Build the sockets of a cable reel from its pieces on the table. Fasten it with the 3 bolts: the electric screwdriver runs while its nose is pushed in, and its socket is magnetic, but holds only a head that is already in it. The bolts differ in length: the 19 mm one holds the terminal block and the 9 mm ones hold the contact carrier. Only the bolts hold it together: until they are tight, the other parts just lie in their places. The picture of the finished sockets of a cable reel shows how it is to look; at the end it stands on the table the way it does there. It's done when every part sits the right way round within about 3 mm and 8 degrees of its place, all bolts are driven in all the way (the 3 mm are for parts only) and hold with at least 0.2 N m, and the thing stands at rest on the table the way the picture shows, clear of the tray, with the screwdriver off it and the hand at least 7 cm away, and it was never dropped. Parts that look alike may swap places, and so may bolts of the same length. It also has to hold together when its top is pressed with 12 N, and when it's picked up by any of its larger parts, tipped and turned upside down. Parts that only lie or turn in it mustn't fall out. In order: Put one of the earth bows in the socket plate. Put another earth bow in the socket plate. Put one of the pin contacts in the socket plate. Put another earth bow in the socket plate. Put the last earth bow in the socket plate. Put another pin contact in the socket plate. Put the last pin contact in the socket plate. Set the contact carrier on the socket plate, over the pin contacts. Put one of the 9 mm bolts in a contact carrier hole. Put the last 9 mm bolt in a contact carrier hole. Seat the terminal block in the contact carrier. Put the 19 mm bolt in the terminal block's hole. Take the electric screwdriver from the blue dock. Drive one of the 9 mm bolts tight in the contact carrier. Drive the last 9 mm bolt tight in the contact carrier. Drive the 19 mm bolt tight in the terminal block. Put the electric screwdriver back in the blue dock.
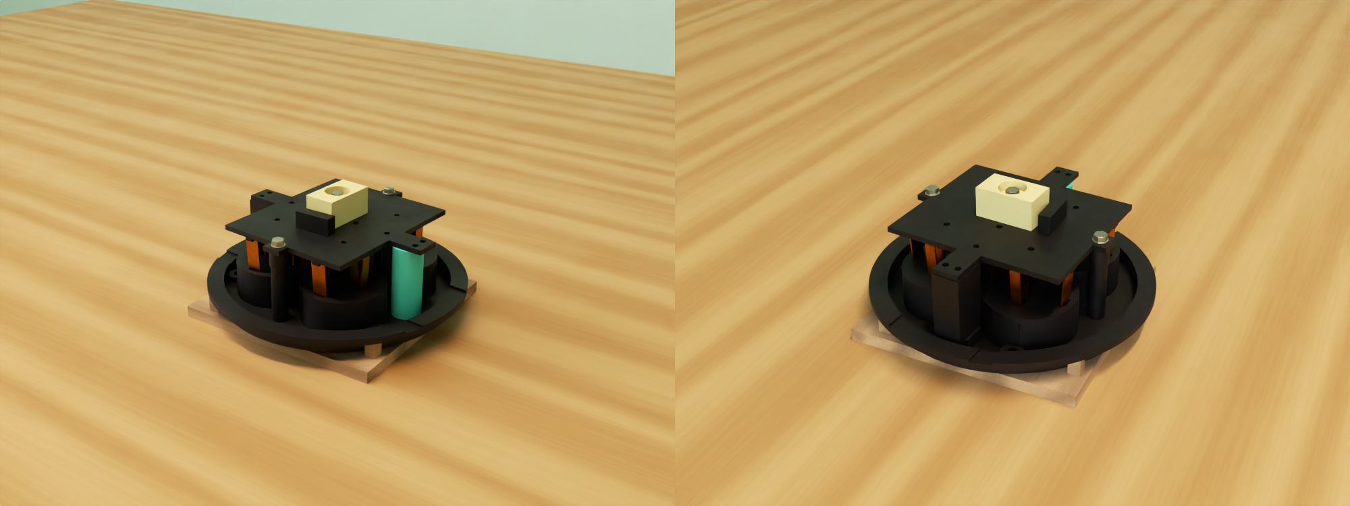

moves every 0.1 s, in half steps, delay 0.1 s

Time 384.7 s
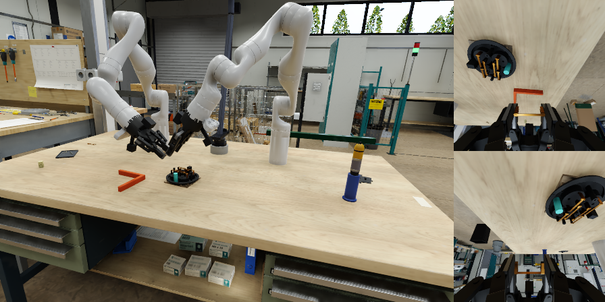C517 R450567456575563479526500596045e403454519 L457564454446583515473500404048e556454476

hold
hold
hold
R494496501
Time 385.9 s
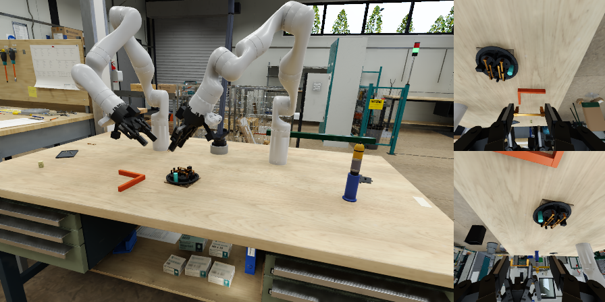C517 R431559468573567486518501598064e397448527 L460559454450584519463499407048e558453477

R432512579503476515500 L497514514495536488500
R432514580503476513500 L496512516495538488500
R432512580503474513500e493494513 L496516516495538488500
R428514580501474515500 L496514516492536490500
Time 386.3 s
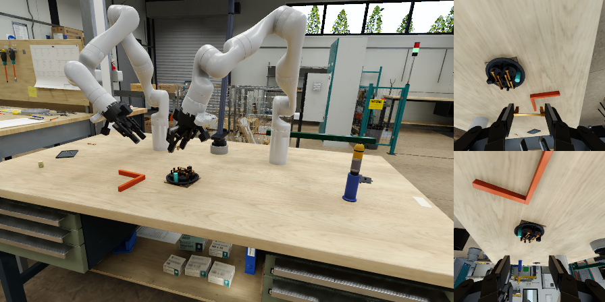C517 R417562485568574499502500600061e394446531 L460562457463589528440500420048e551457474

R426514577501476515500 L496514516490536489500
R428516580501476515500 L498512516490536489500
R432514580499476514500 L496514516490538491500
R432514580499476514500 L497514514490538491500
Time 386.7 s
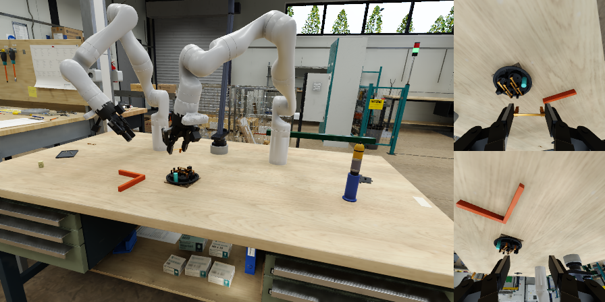C517 R402564501559580509485501599061e392444535 L459565461477593530421500438048e543461472

R432514580499476514500 L497514514489536493500
R432514579497474514500 L497512514489536493500
R430514578497476514500 L497514514489536493500
R432512579497476514500 L496514516489536495500
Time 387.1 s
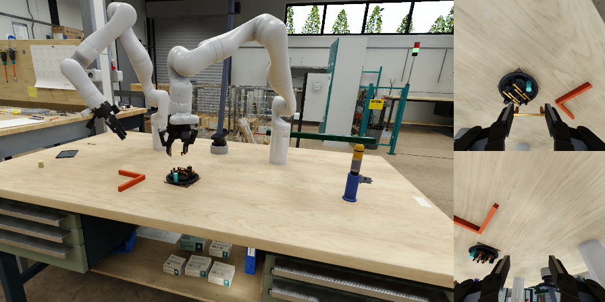C517 R388567518549586516468501595061e389442540 L458567463489596527408500462048e535464473

R433508577497476514500 L497514514488536497500
R433510577497476514500 L497512514488538497500
R429510576495476513500 L494510515486538497500
R428512578495476513500 L495510513486536499500
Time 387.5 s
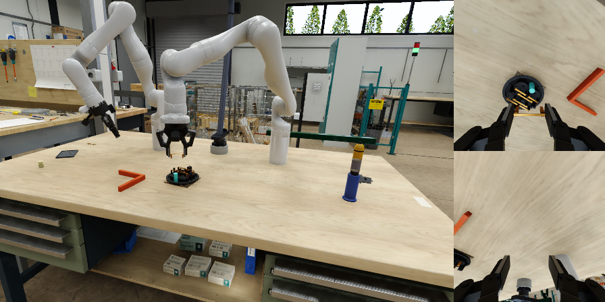C517 R374569534539590520453501588061e387439547 L458570466498598521401500488048e530465475

R429512576493476513500 L497510512488536499500
R433512577493476513500 L500512510487536501500
R431510576493476513500 L497512512487536501500
R431510574493476513500 L495510513487536503500
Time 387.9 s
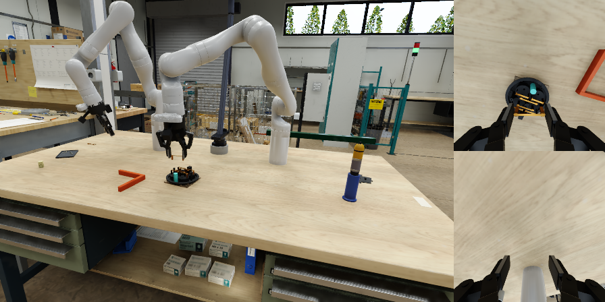C517 R360572550528594521438501579061e384437553 L457573469502599512401500515048e526464478

R432510572491478510500 L495510513487536503500
R434510573491478510500 L495514513489534504500
R431510574491476510500 L495520511491530504500
R431512574489476510500 L499528506493522503500
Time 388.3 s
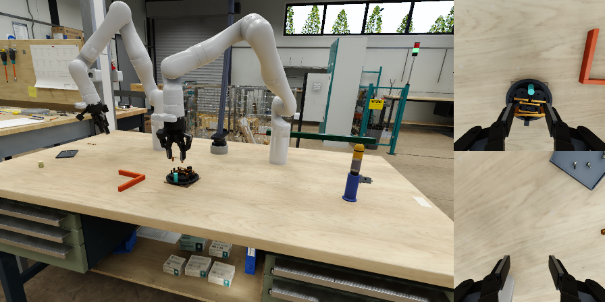C517 R345574565518597518426501567061e380436561 L456575471502600503408501539048e525462480

R431512574489478510500 L499536506495514503500
R435512573489480510500 L499534504498508501500
R438510572492480508500 L500524502
R440510570492480508500 L500512498
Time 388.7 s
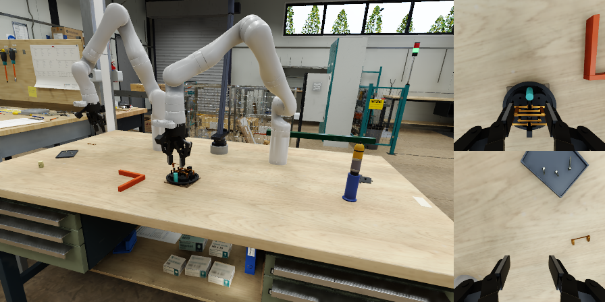C517 R331577581509599512416501555061e374436569 L455582472500600500412500548048e524463480

R439512566490480506500 L502508499
R437512565488480505500
R435510567488480505500 L500500500
R439512568488482505500
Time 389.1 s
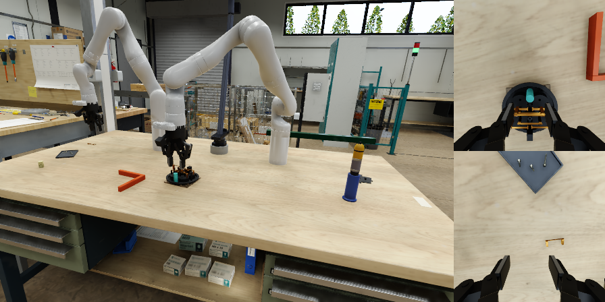C517 R318579595504600506409501541061e365438579 L456583472500600500412500548048e524464479

R448528556490484506500
R461546544493488504500
R478554524496492501500
R489548510498496501500
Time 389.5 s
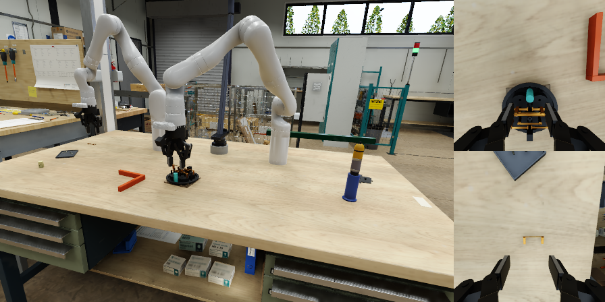C517 R308586606501600501405501531061e355443591 L456583472500600500412500548048e524464479

R499534498
R502522499
R500510498
hold
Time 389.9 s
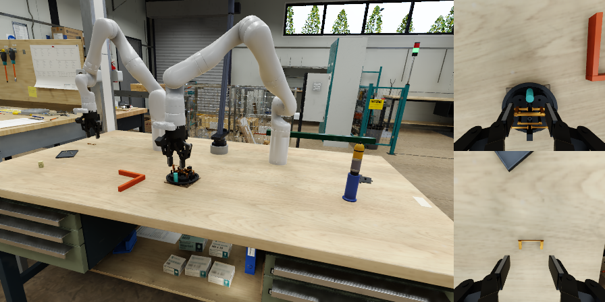C517 R308593606500600500405501530061e349447594 L455583472500600500412500548048e524464479

hold
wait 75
L500502500
L500510500
L500520500
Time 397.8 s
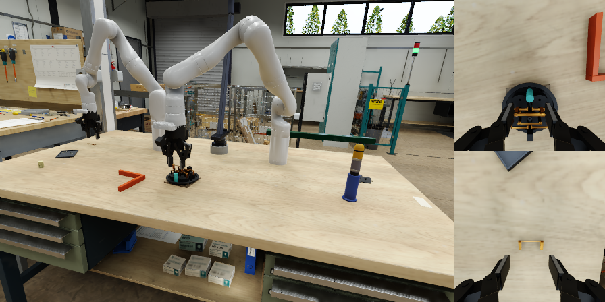C517 R308593606500600500405500530061e349447594 L455583472500600500412500548048e524464479

L498528500
L496528499
L498524501499500498500
L500514502
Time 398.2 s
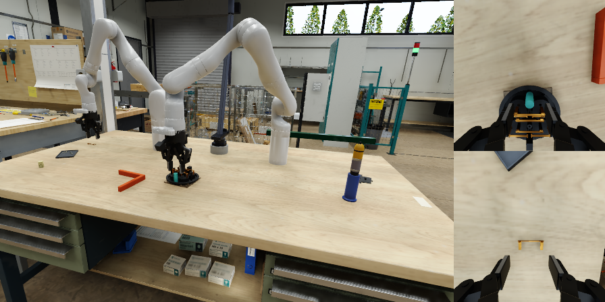C517 R308593606500600500405500530061e349447594 L455588472500600500412500548048e522467478

hold
hold
hold
hold
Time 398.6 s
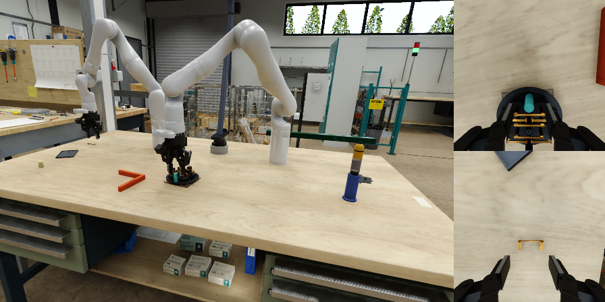C517 R308593606500600500405500530061e349447594 L455590472501600499412502548048e520468478

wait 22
L502500500501498502500
hold
L500500498
hold
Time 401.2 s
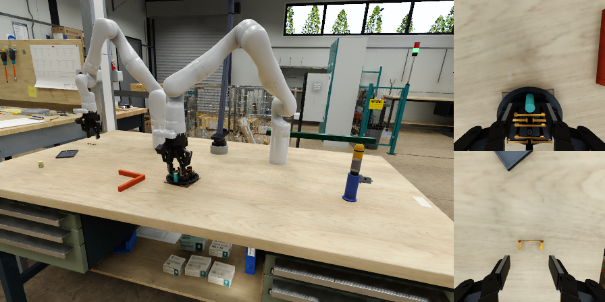C517 R308593606500600500405500530061e349447594 L455590472500600500412500547048e521467478

hold
hold
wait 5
L500502500498500500500
hold
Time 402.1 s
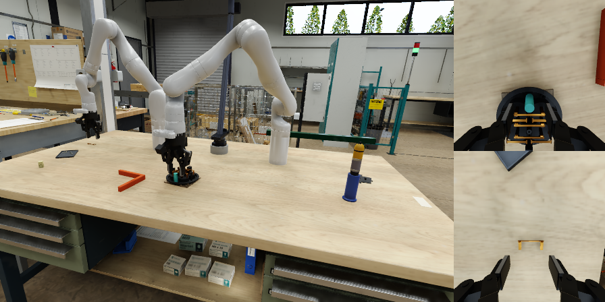C517 R308593606500600500405500530061e349447594 L455590472500600500412500547048e521467478

hold
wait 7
L500500502502500499500
L500500502505500497500
hold
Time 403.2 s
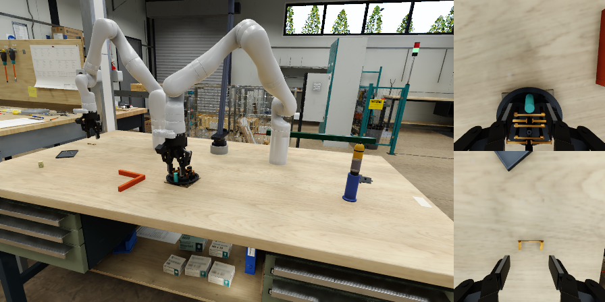C517 R308593606500600500405500530061e349447594 L455590472501600499412501547048e521467478

hold
hold
L500500500
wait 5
L500500500496502499500
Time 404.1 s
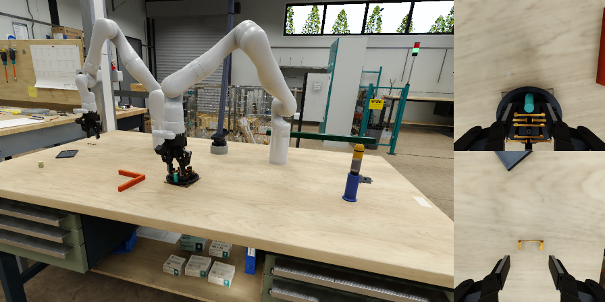C517 R308593606500600500405500530061e349447594 L455590472502600501412501547048e521468477

hold
L500500500
hold
hold
hold
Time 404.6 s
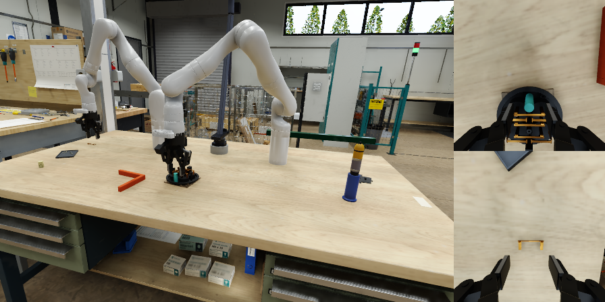C517 R308593606500600500405500530061e349447594 L455590472502600499412502548048e520468478

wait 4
L500500500498500501515
L500500500498500501506
L500500500500500500500
hold
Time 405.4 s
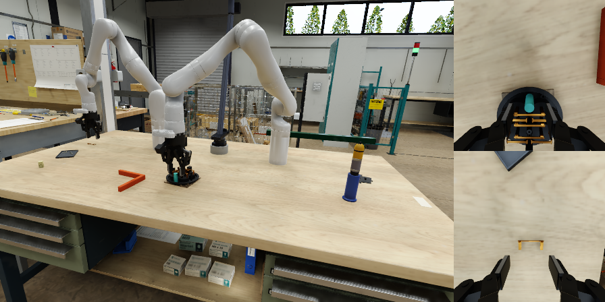C517 R308593606500600500405500530061e349447594 L455590472501600498412502548055e520467479

hold
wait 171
R500504500 L500498500
R500512500 L500490500
R498522500 L500480502
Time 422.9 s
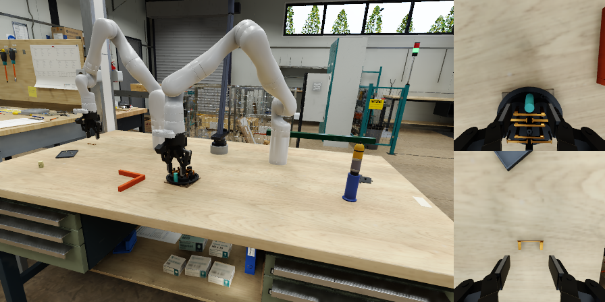C517 R308593606500600500405500530061e349447594 L455590472502600499412502548055e520468479

R496530501e477518494 L500466500
R495532503 L502460500
R500526502502500500500 L500458500
R501518502501502502460 L501466502
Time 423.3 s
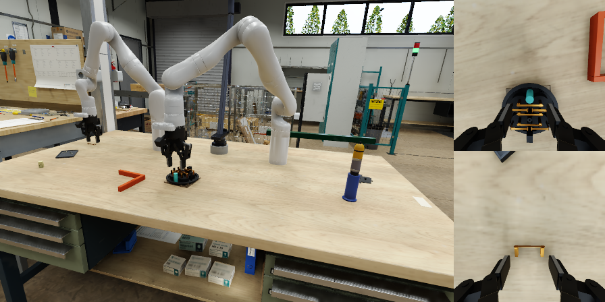C517 R307599607501600500405501530061e344451593 L455583472501600499412502548055e522464480

R500508500500500502460 L500474500
R500502500500500500460 L500484498
R498502500500500500490
R500500498500500500490
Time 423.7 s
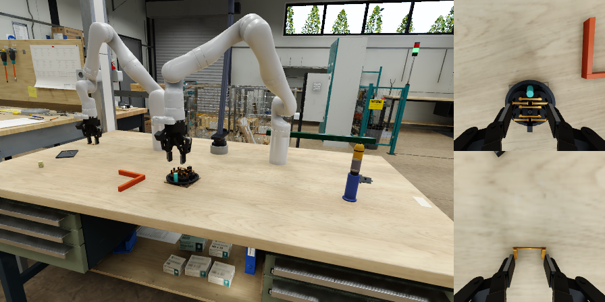C517 R307600607500600500405500531045e343452594 L456578472502600499412502548055e524462481

R500502500500500500490
hold
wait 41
R500498500
R500490500
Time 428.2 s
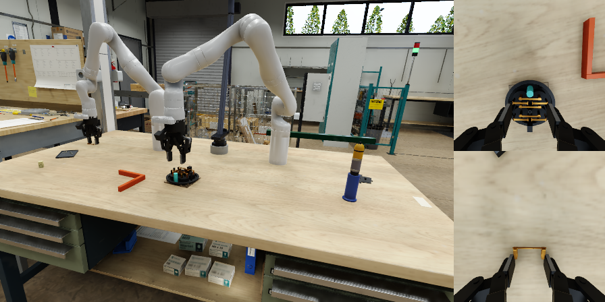C517 R307601607500600500405500531045e343452594 L455578472502600499412502548055e524462481

R500476500
R498454500
R501436496500498500500
R511426480500494500500
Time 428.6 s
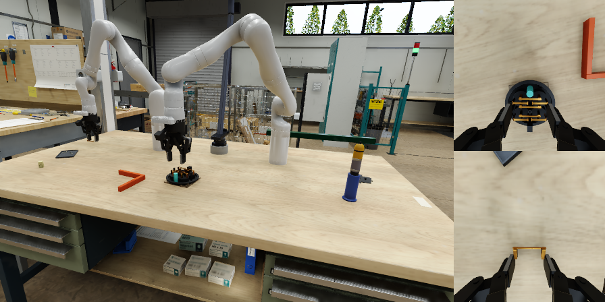C517 R307594606499600500405499531045e347449593 L455578472502600499412502548055e524462481

R528430459500490498500
R540450433500486498500
R547470423500482498500
R551486413500480500500
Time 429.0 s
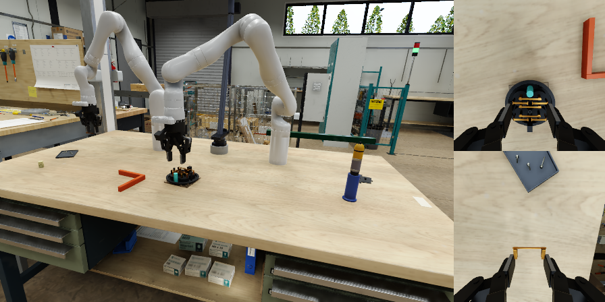C517 R313581597500600500403500523045e360440588 L455578472502600499412502548055e524462481

R549488413500480500500
R551490413500480500500
R549488415500480500500
R549488413500478500500
